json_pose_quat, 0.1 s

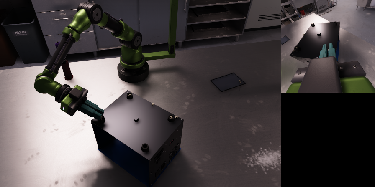R 473 -158 975, 47 81 -37, 87 -50 0, 8. Camera 1039 -63 1587, -72 7 -69, 13 99 -4
{"arm": {"position": [0.473, -0.158, 0.975], "rotation": [0.282, -0.717, -0.413, -0.487], "gripper": 0.008}}

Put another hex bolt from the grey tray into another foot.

{"arm": {"position": [0.473, -0.156, 0.975], "gripper": 0.000}}
